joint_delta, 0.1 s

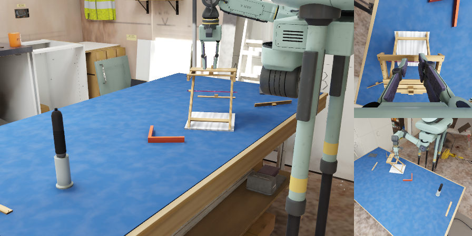R joints 87 108 -68 110 -65 103 -88, 596 -196 248, 0 0 -100, 89 46 0, 26. Torso joints 616. Base. Camera -184 1096 529, 56 -77 -32, -81 -59 -1

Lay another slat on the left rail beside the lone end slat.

R500501500501500500501500 B500518500
